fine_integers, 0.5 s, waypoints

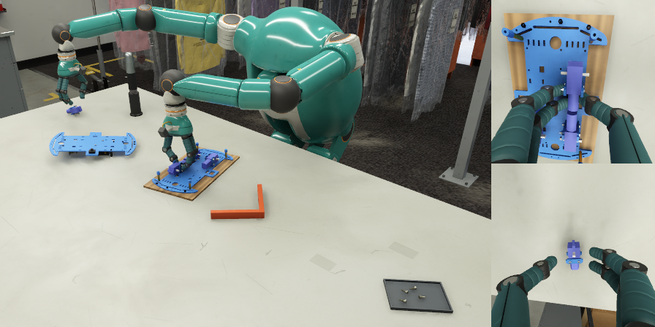R 547 -611 69, 0 -1 -100, 97 23 0, 47, tips 0 -33 145, 12 32 147, -12 32 147. L 569 17 30, 7 10 -99, 28 -96 -8, 11, tips 0 14 144, 12 -17 146, -12 -12 147. Base. Camera 1278 932 651, -64 -60 -48, -68 73 0
54739,-61055,6915,19413,24625,-93,4749,0,-3284,14494,1152,3189,14662,-1152,3161,14654,56890,1729,2999,-30158,-4280,-1258,1130,0,1399,14446,1151,-1728,14616,-1151,-1154,14653,0,0,0

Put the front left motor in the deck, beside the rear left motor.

54738,-61059,6929,19413,24623,-93,4735,0,-3236,14491,1152,3197,14655,-1152,3169,14648,57078,1746,3056,-30346,-4272,284,0,0,-927,13320,1152,560,13527,-1152,1129,13465,-1,-3,1
